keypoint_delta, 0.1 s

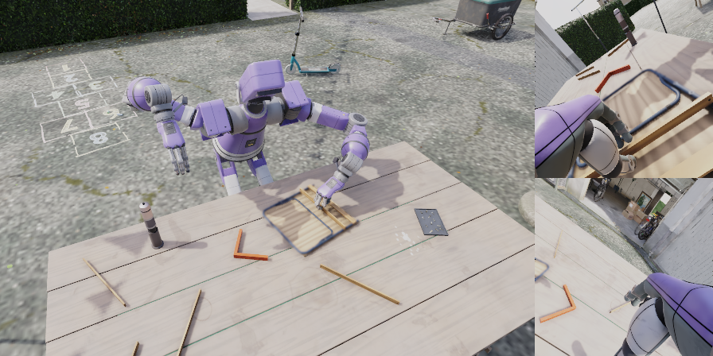R -299 682 908, 0 100 0, 42 0 -91, 96, tips 15 -12 123, 21 106 124, 4 106 125, -13 107 122. L 226 1021 1031, -8 100 -5, 82 10 57, 18, tips 15 -30 124, 23 -63 125, 6 -63 125, -10 -40 66. Base. Camera 1063, -1 64 76, 100 1 0

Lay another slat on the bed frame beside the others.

R500500500 L504500503503501503496500497t500499500i500500500m500501500r500500500
